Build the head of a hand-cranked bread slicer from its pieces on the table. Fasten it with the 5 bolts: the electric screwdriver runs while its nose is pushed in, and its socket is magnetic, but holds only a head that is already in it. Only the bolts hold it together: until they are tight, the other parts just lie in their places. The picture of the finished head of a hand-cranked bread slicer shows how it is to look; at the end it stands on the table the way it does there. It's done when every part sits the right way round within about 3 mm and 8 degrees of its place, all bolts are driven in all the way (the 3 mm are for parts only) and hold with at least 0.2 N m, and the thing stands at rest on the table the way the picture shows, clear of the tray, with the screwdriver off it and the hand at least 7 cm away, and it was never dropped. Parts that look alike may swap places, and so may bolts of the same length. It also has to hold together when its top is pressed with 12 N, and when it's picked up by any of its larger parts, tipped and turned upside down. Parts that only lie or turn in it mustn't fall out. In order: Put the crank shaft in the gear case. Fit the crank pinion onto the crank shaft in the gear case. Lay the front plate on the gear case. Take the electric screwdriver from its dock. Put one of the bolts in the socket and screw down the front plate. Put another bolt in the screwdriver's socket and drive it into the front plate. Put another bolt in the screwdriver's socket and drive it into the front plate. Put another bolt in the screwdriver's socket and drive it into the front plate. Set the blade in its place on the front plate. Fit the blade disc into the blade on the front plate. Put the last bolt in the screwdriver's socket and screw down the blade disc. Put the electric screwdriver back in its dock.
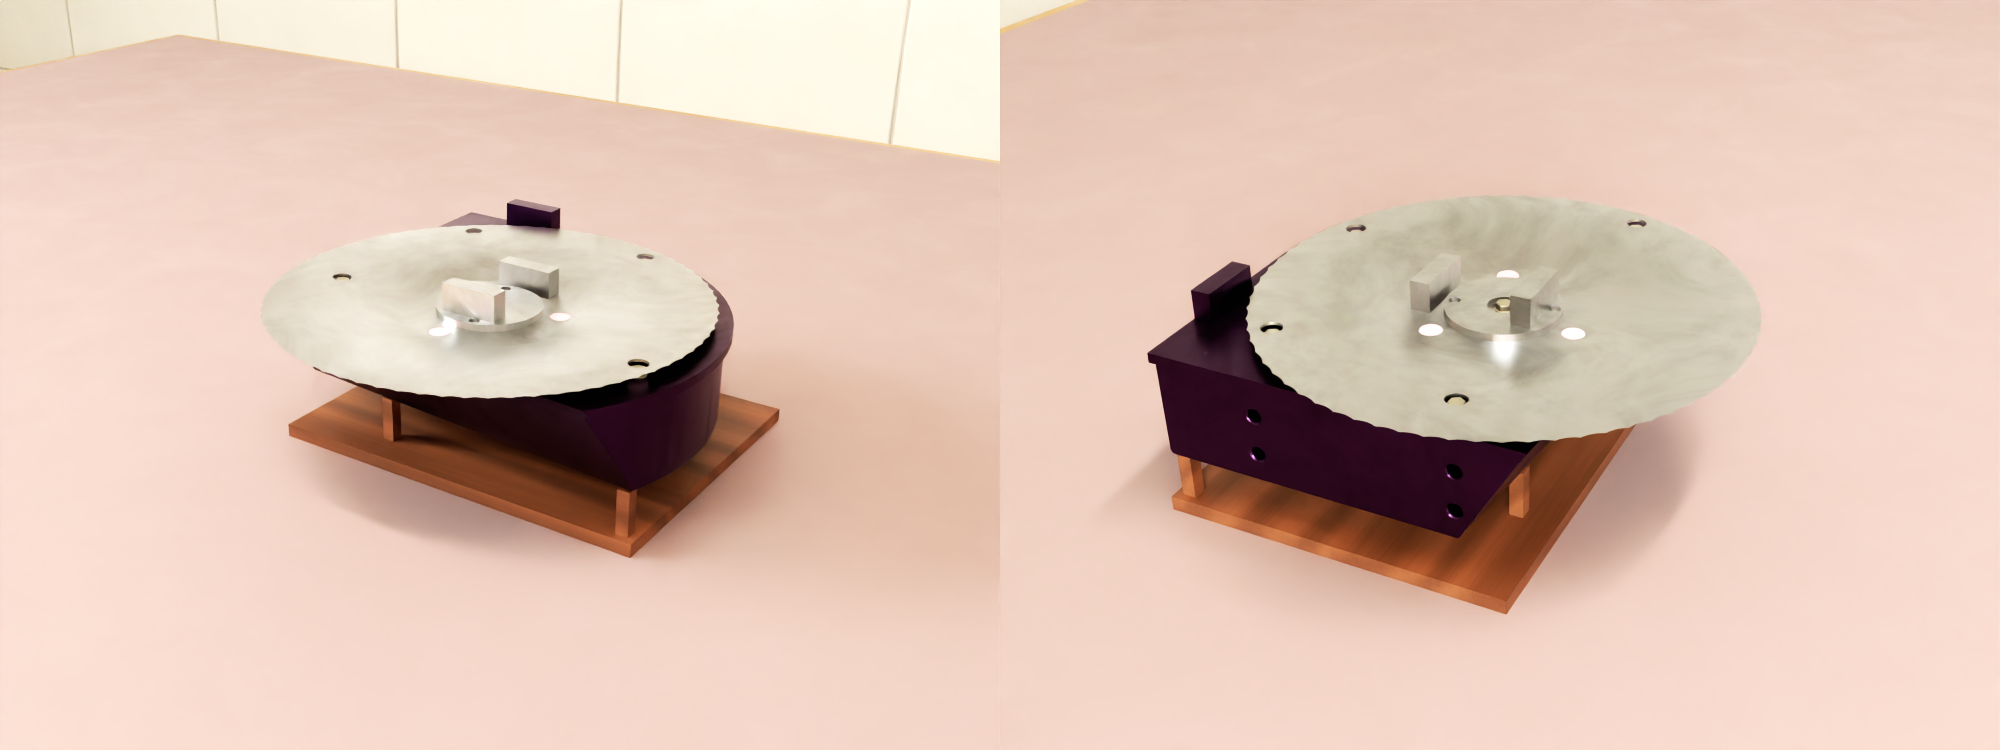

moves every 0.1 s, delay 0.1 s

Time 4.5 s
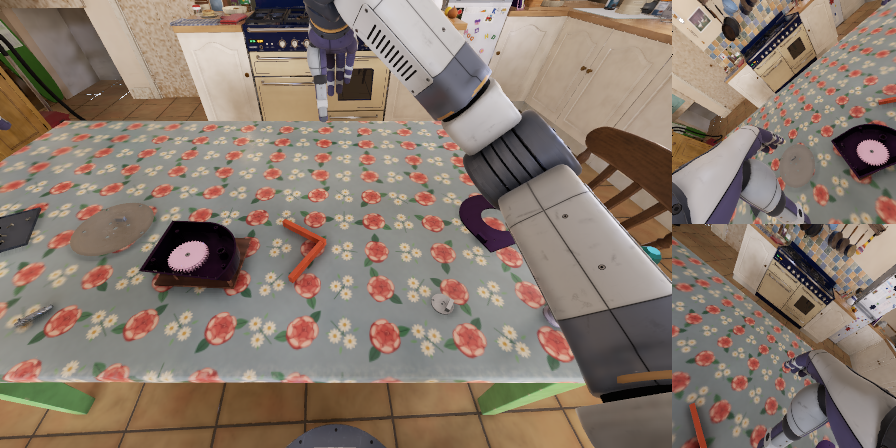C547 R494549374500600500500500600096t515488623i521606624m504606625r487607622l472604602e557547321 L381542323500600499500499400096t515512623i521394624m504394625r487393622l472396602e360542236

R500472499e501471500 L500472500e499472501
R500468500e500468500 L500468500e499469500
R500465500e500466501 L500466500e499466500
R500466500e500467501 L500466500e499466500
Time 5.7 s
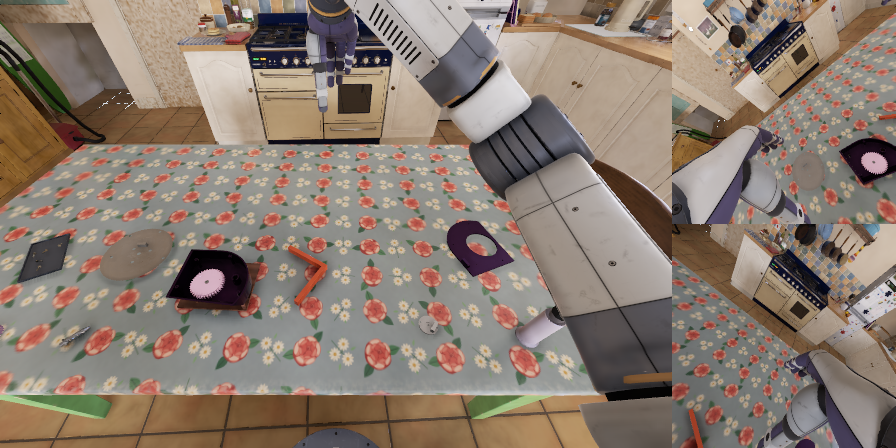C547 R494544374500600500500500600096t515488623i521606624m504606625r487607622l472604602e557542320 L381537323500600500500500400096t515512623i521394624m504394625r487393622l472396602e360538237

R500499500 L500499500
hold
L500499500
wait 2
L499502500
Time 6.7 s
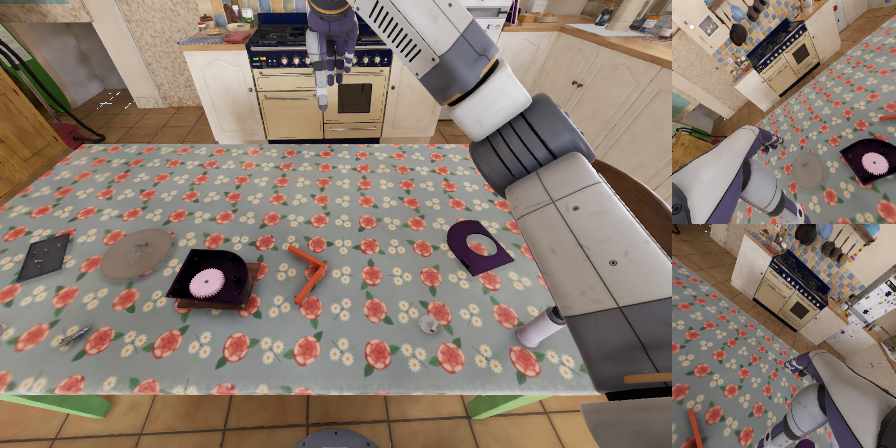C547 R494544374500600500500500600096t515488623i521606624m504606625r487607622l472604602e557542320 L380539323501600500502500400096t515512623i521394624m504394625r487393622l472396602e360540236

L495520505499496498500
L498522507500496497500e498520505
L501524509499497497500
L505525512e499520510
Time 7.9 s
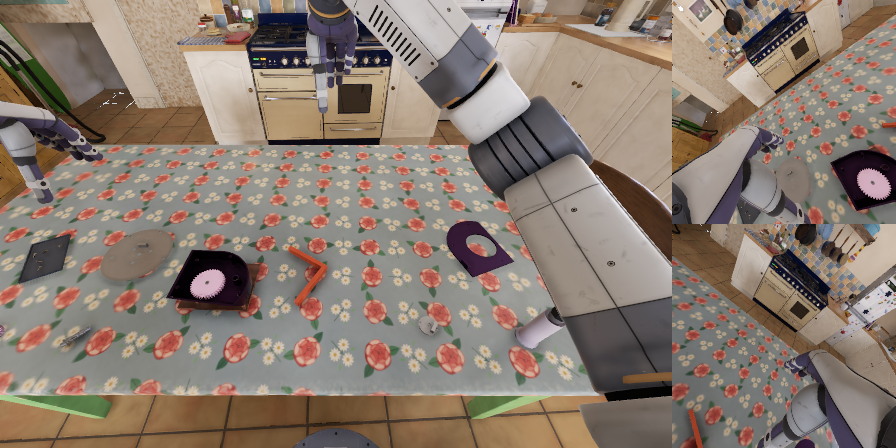C547 R494545374500600500500500600096t515488623i521606624m504606625r487607622l472604602e557543320 L392564339505600498505497400096t515512623i521394624m504394625r487393622l472396602e361560253

L520503512501503503500
L516502509501502502500e503499513
L512501507501502502500
L506499504
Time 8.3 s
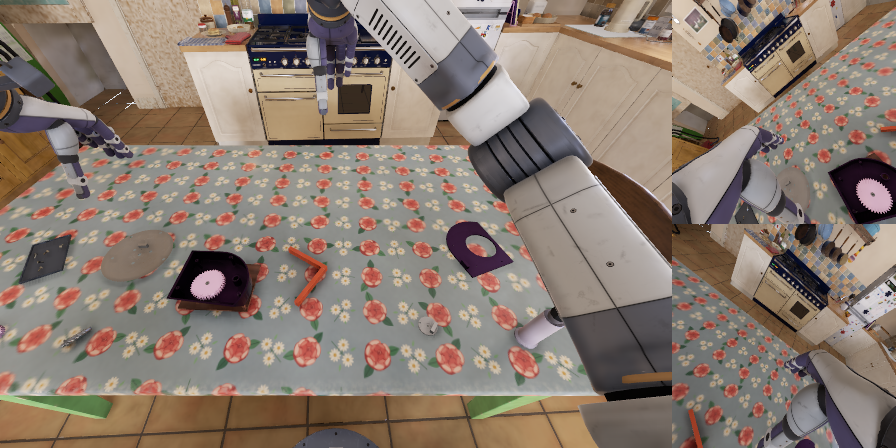C547 R494545374500600500500500600096t515488623i521606624m504606625r487607622l472604602e557543320 L401566344501600499501499400096t515512623i521394624m504394625r487393622l472396602e363560261

hold
L501500500
hold
L500500500
hold
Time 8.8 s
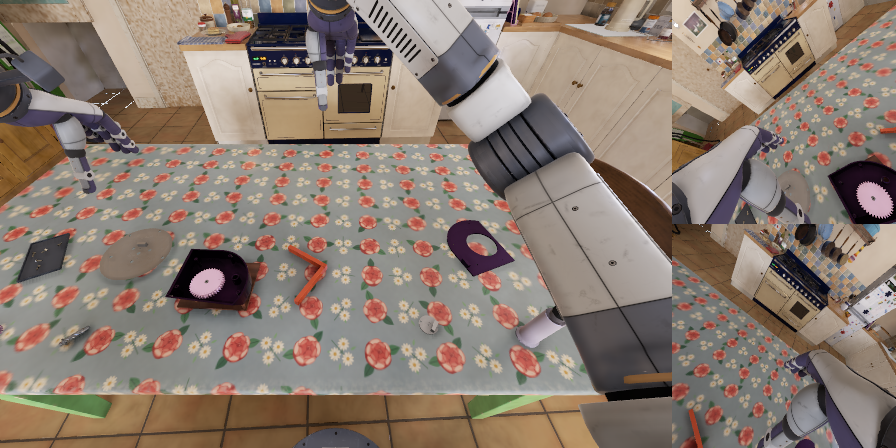C547 R494544374500600500500500600096t515488623i521606624m504606625r487607622l472604602e557542320 L402565345500600499500499400096t515512623i521394624m504394625r487393622l472396602e364560263

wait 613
R503501499
R512505496e517500499
R523509492e533499498 Le499497497
R536513490e548498495
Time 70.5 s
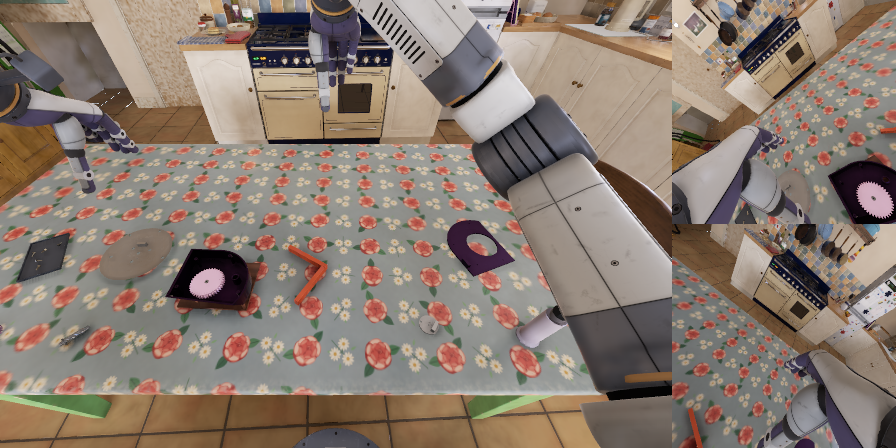C547 R496544373500600500500500600096t515488623i521606624m504606625r487607622l472604602e560542320 L402564345500600499500499400096t515512623i521394624m504394625r487393622l472396602e364559263

R545515489e556499490
R552519487
R553518487e553515484
R551519487 Le500498499
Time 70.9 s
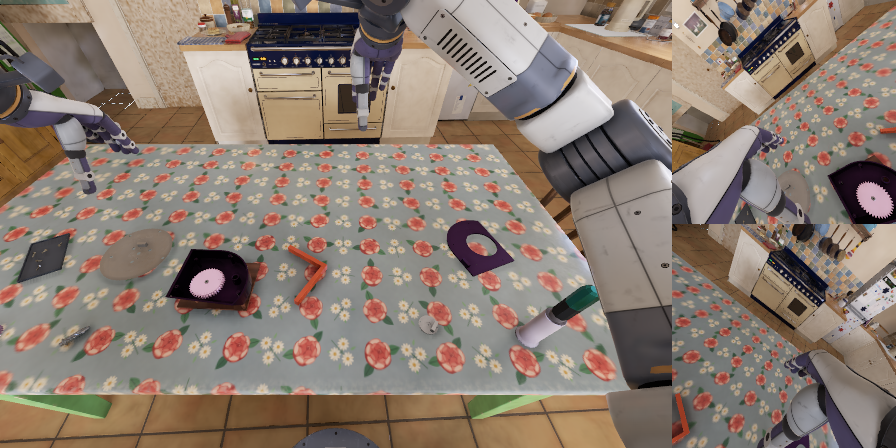C547 R514551369500600501500499600096t515488623i521606624m504606625r487607622l472604602e581544317 L402565345500600499500499400096t515512623i521394624m504394625r487393622l472396602e363559262

R549519487
R547518486
R547519486
R549518486
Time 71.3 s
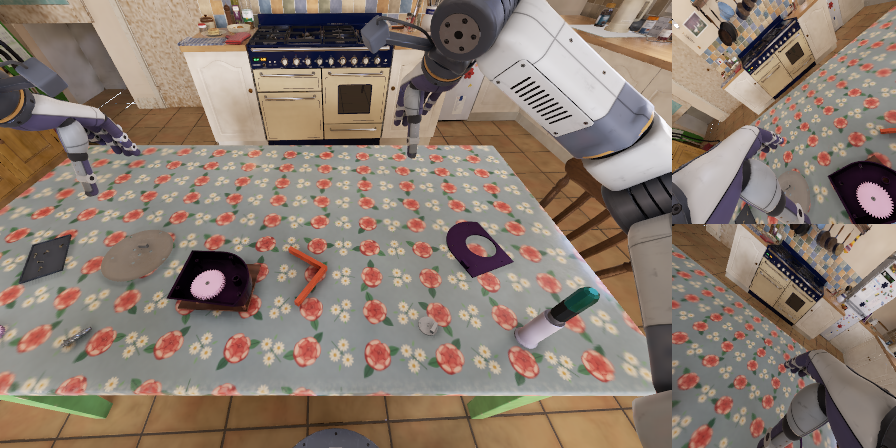C547 R535560363500600500500500600096t515488623i521606624m504606625r487607622l472604602e602552308 L402566345500600499500499400096t515512623i521394624m504394625r487393622l472396602e363560262

R551519486
R552519485
R551517484
R552516484
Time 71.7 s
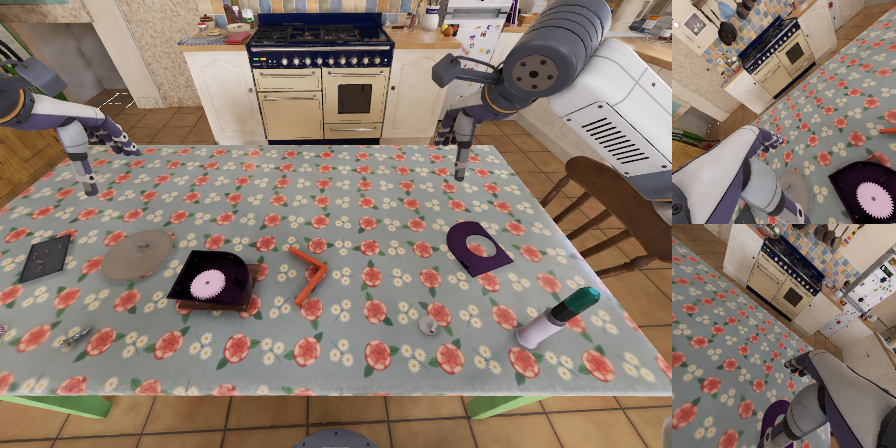C547 R556568357500600500500500600096t515488623i521606624m504606625r487607622l472604602e619558293 L402566345500600499500499400096t515512623i521394624m504394625r487393622l472396602e363560262

R552517485
R552517486e527506452
R550518486 Le500500500
R545518487e518498454
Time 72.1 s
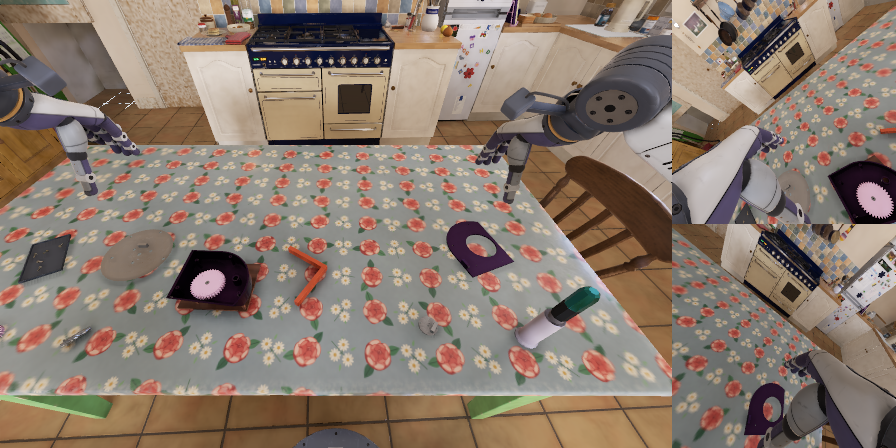C547 R578575351500600500500500600096t515488623i521606624m504606625r487607622l472604602e633560273 L402565345500600499500499400096t515512623i521394624m504394625r487393622l472396602e363560262

R538516489
R529512492
R521505496
R510503498
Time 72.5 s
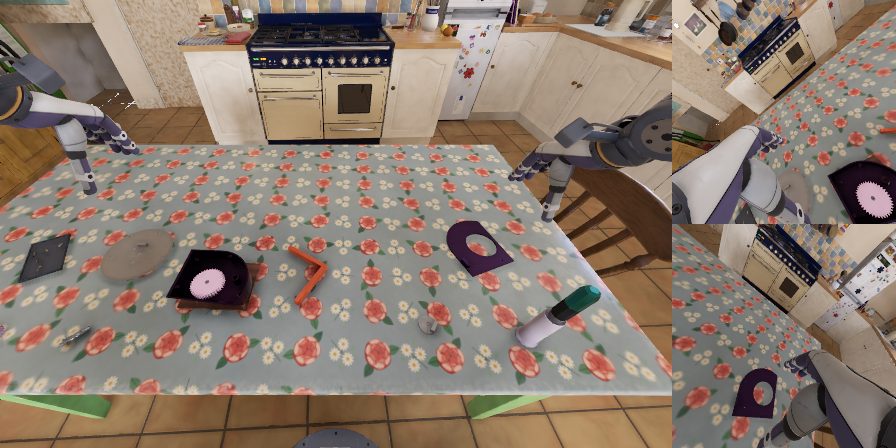C547 R595581346500600500500500600096t515488623i521606624m504606625r487607622l472604602e639559256 L402565345500600499500499400096t515512623i521394624m504394625r487393622l472396602e363560262

hold
hold
hold
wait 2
B500503500
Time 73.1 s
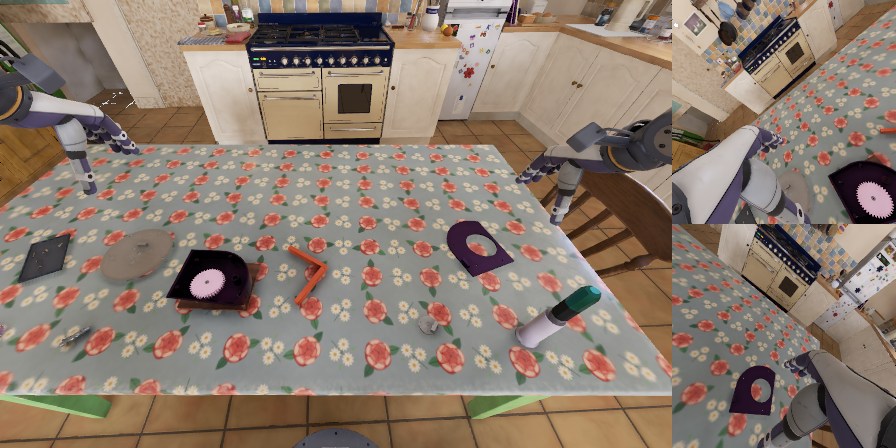C547 R597582345500600500500500600096t515488623i521606624m504606625r487607622l472604602e640558254 L402565345500600499500499400096t515512623i521394624m504394625r487393622l472396602e363560262

B500510500
B500517500
B500525500
B500532500
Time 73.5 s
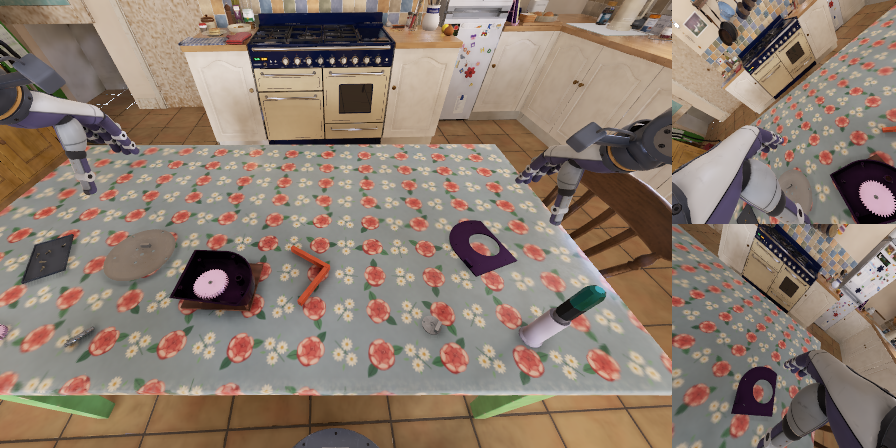C547 R597582345500600500500500600096t515488623i521606624m504606625r487607622l472604602e639558254 L402565345500600499500499400096t515512623i521394624m504394625r487393622l472396602e363560262

B500539501
B500545501
B500551500
B500556500
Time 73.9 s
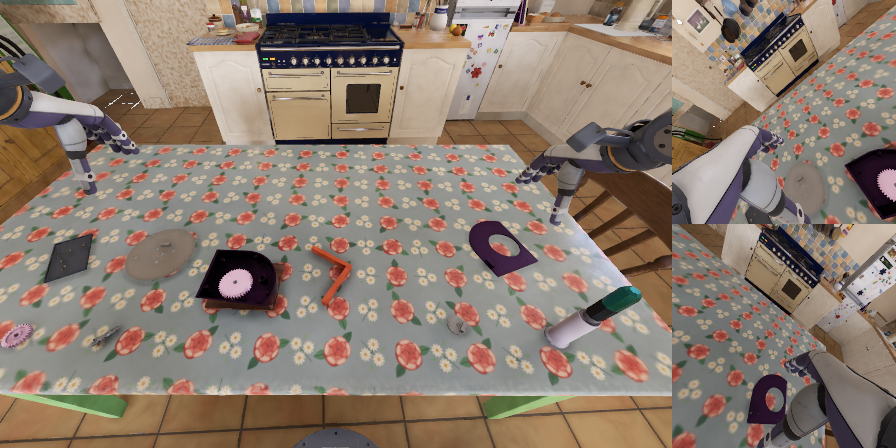C547 R597582345500600500500500600096t515488623i521606624m504606625r487607622l472604602e639558254 L402565345500600499500499400096t515512623i521394624m504394625r487393622l472396602e363560262

B500560501
B500565501
B500568500
B500569500
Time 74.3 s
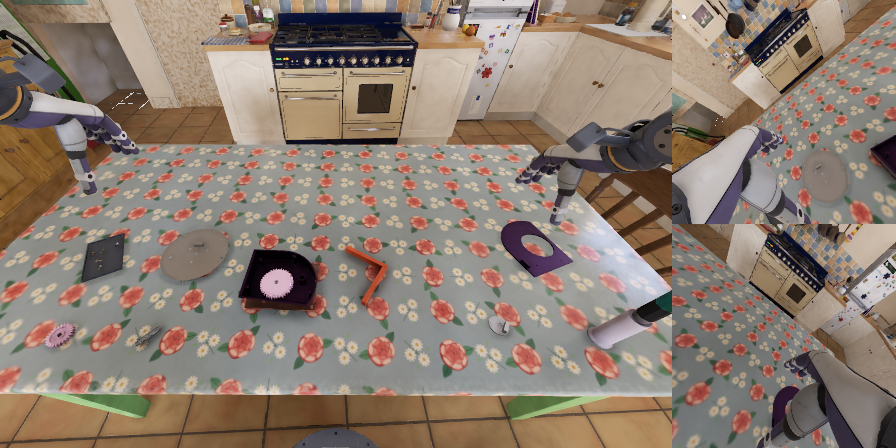C547 R597582345500600500500500600096t515488623i521606624m504606625r487607622l472604602e639558254 L402565345500600499500499400096t515512623i521394624m504394625r487393622l472396602e363560262

B501571501
B501573501
B500573501
B500571500
